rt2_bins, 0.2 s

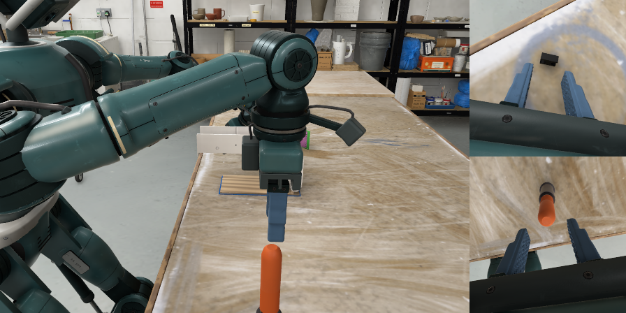R 536 -336 277, 0 0 -100, 1 -100 0, 50. L 407 626 39, -50 50 -71, 71 70 0, 38. Base. Camera 509 -793 560, -5 92 -39, 100 6 0

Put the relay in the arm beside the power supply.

0 128 128 128 128 128 128 140 122 134 119 128 128 128 166 128 128 128
